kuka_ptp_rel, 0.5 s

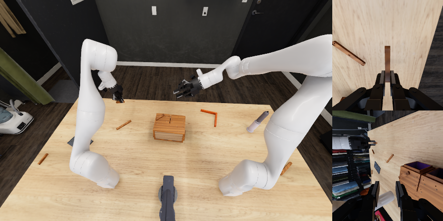R joints -12 26 -24 102 -55 58 23, 482 -40 1065, 0 82 -57, -1 -57 -82, 30. L joints 15 42 45 89 -41 70 -47, 561 377 906, 0 -19 -98, 100 -2 1, 8. Camera -83 4 1581, 64 4 -77, 6 -100 0

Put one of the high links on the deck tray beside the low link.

R: PTP_REL {A1 1.85, A2 1.24, A3 -0.38, A4 0.06, A5 -0.49, A6 -2.28, A7 0.00}
R: GRIP(29.8)
L: PTP_REL {A1 3.42, A2 -9.44, A3 -7.61, A4 5.85, A5 1.10, A6 0.10, A7 20.27}
L: GRIP(0.0)
